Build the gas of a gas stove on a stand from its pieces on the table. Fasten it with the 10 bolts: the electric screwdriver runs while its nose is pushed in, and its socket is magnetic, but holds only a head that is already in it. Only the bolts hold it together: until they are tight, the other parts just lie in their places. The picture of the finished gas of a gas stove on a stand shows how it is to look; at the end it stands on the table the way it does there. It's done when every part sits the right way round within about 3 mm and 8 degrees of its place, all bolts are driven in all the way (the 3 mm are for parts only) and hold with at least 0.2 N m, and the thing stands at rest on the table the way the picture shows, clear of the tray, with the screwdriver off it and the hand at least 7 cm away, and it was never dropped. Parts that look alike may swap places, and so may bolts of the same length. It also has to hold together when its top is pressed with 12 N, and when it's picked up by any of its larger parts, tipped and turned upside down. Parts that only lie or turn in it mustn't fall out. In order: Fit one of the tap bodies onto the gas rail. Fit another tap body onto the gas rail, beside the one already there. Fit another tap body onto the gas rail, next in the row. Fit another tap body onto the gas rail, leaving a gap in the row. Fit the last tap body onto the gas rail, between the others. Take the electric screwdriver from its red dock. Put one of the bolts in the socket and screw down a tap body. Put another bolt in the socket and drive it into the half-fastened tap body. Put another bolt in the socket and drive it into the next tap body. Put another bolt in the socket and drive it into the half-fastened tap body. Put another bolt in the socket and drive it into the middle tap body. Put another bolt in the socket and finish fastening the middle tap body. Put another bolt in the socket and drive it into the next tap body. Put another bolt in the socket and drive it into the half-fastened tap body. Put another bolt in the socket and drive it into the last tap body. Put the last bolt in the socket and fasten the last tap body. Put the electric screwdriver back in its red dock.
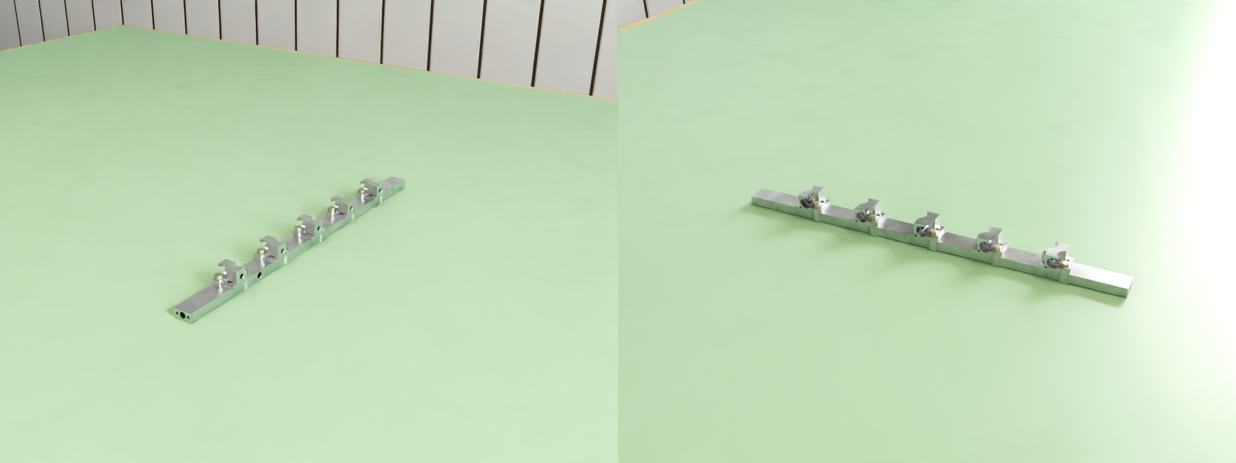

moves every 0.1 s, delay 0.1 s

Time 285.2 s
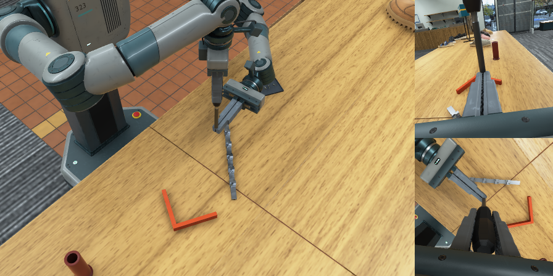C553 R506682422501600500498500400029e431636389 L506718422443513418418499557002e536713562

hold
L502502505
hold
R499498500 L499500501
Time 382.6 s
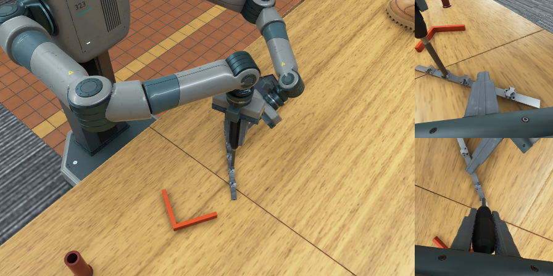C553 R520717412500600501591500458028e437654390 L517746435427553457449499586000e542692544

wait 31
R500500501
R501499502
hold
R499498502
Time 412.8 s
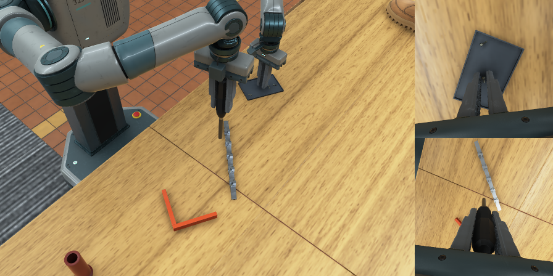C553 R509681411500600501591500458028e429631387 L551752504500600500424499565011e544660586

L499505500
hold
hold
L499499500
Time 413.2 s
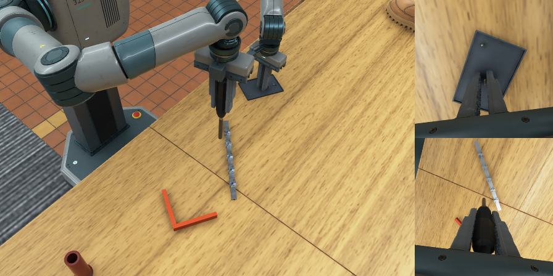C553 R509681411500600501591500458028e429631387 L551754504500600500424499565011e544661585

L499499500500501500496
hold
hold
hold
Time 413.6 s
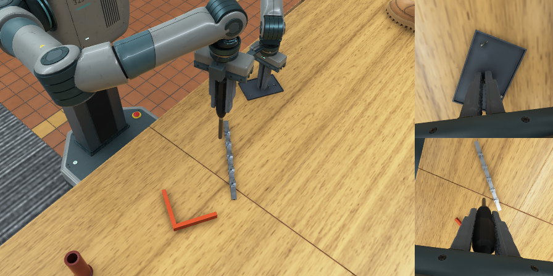C553 R509681411500600501591500458028e429631387 L551754504500600500425499566007e544661585

L498499501
L496499502
L494499504
L493499505
L493499504
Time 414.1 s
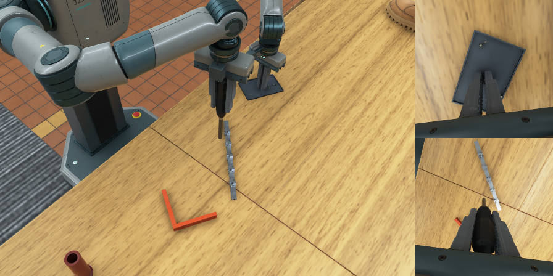C553 R509681411500600501591500457028e429631387 L550754505500600500425499566007e544661586

hold
L497499501500500500503
hold
L498497500
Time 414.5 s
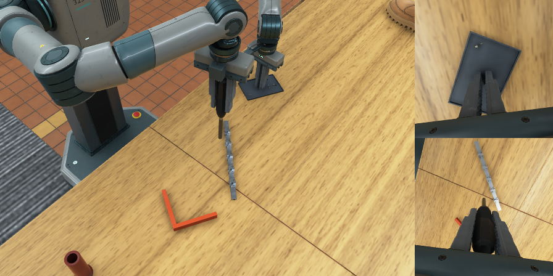C553 R509681411500600501591500458028e429631387 L549754506500600500425499566009e544662587

L498495500
L499492501
L502490503
L505490507
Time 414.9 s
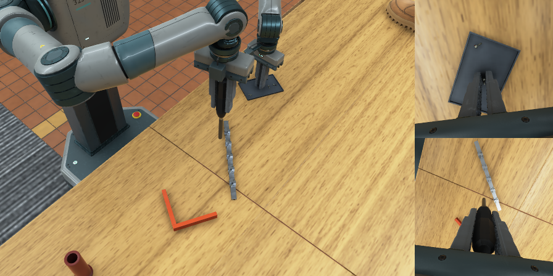C553 R509681411500600501591500458028e429631387 L549753506499600500425499566009e544661587

L508492512
L509494514
L509495513
L506496510
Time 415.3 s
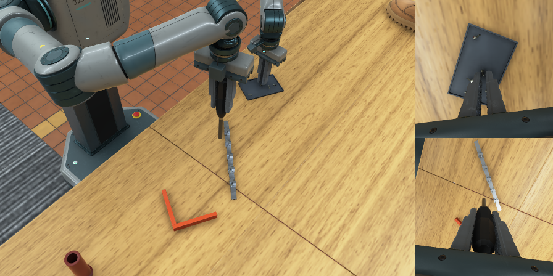C553 R509681411500600501591500458028e429631387 L552751509499600500425499566009e543660590

hold
L501498503
hold
hold
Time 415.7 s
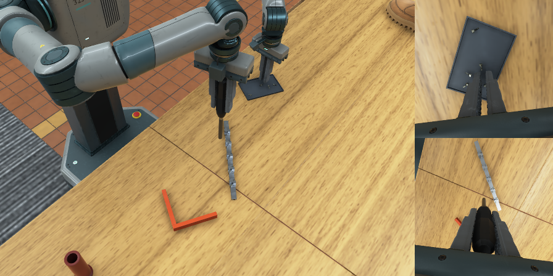C553 R509681411500600501591500457028e429631387 L553751511499600500425499566009e543660592

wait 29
L498499499
L497501496
L496504494500501500500
L496507494
L497509496500502500500
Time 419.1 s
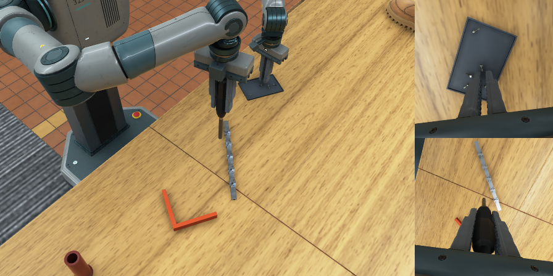C553 R509681411500600501591500458028e429631387 L553751510499600500425499566009e543660591

L498509498e502501493
L499507499
hold
hold
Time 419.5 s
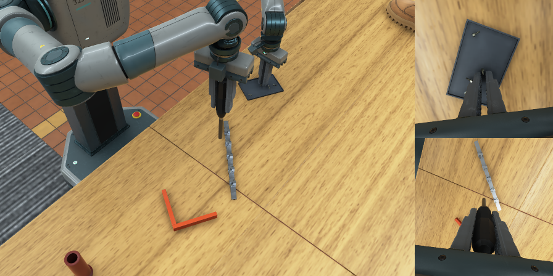C553 R509681411500600501591500458028e429631387 L552754509499600501426499567009e543661590

hold
hold
L499500500500500500491
hold
L498500500
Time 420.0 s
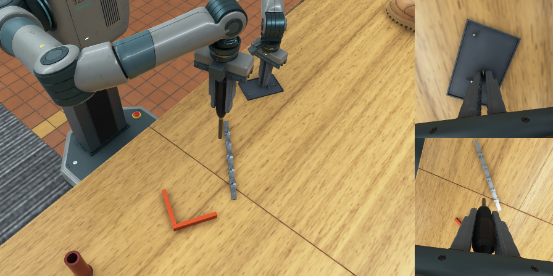C553 R509681411500600501591500457028e429631387 L553754509499600500426499567008e543661589

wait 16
R498498502 L498498500
R497498507 L499495501
R497498516 L498490501
R496498529 L498482500
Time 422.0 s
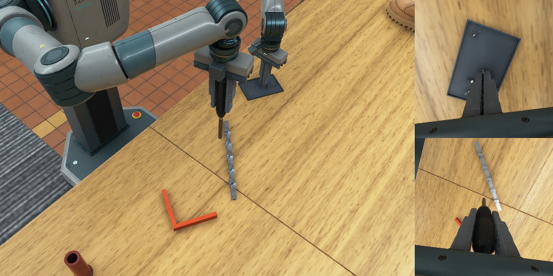C553 R509681412500600501590500457028e429631387 L552754509499600500426499567002e543661589

R496499540 L495476496498500502500
R495498547 L492472488496500505500
R495498546 L487471477493501509500
R496498537 L481473467490502514500
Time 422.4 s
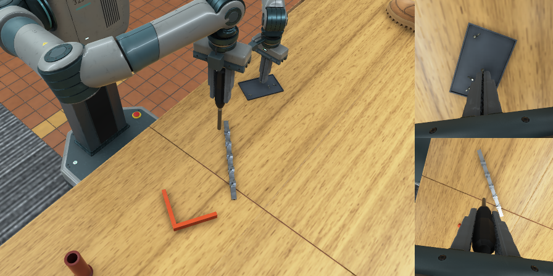C553 R508681422500600500590500457028e431630389 L552749508498600499426499568002e543659591

R496499525 L475477457486503519500
R497499514 L469480449483504522500
L466482444481504524500e504513481
Re502502502 L464482443480504525500
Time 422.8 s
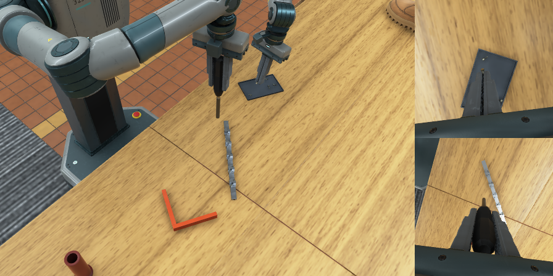C553 R507681431500600500591500457028e433630391 L545742497481597487429495570002e544659588

L464482443479504525500e504521478
L465482442478504525500
L466481442478503525500
L466481442478503525500
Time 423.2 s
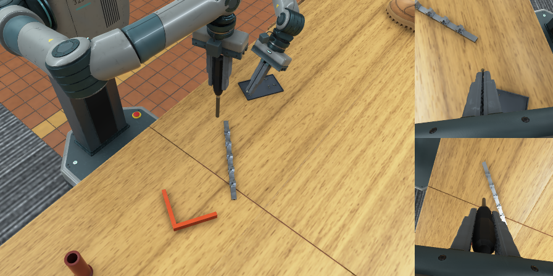C553 R507681432500600501591500457028e433630392 L535737480456585470434492574002e545665582

L466482443478503525500
L467481444478502525500
L469478445477502525500e495543466
L470476446477501525500
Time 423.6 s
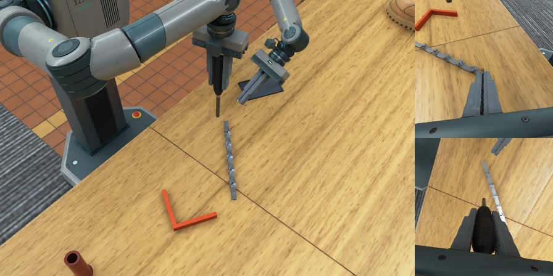C553 R507681432500600501591500458028e433630392 L525732462435562455439493579002e545676573

L471474447478501524500
L470476449479501522500
L472478454482500519500
L475481461485500515500
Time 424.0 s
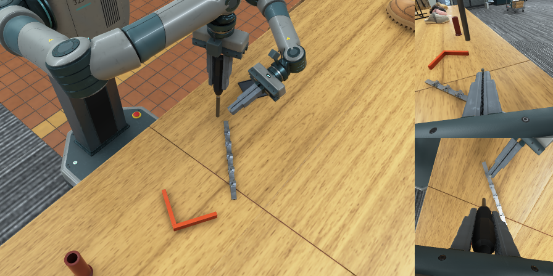C553 R507681432500600501591500457028e433630392 L517725446422532446442496581002e543689562

L480484471490499511500
L485488481494500507500
L490491489
hold
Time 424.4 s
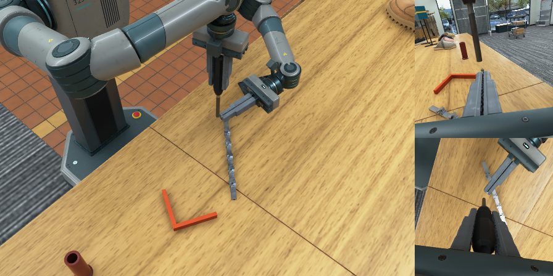C553 R507681432500600501591500458028e434630392 L511720435419514443442499582002e540697555

hold
hold
hold
L498499500
hold
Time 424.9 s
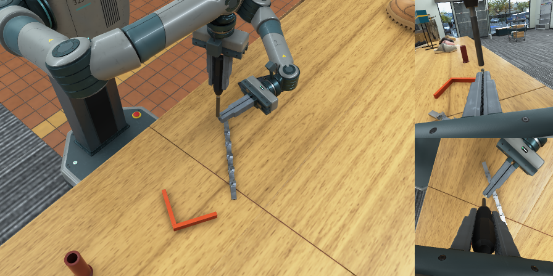C553 R507681432500600501591500457028e433630392 L509719434419512443442499582002e540698553

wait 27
L497499498499500500500
L494500495499500501500e499502494
L493499494498500501500
L493498495
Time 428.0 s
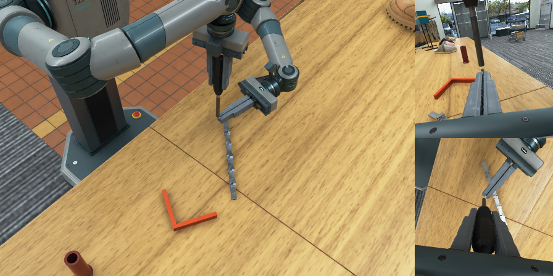C553 R507681432500600501591500457028e433630392 L509719433419511443442499582002e540698553

L495496498
hold
L498497500
hold
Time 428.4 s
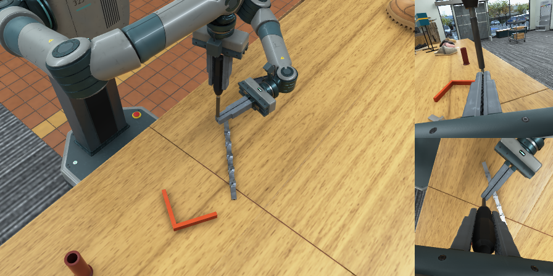C553 R507681432500600501591500457028e434630392 L508718432419510443442500582002e540699552

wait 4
R498499500
hold
R498500501
R498501501
R499501500
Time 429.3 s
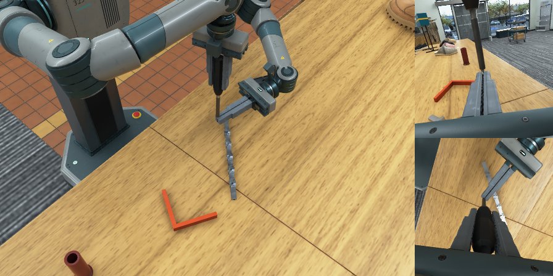C553 R507681432500600501591500457028e433630392 L508718432419510443442500582002e540699552

R500501499
R500501500
R499500502
R499500502
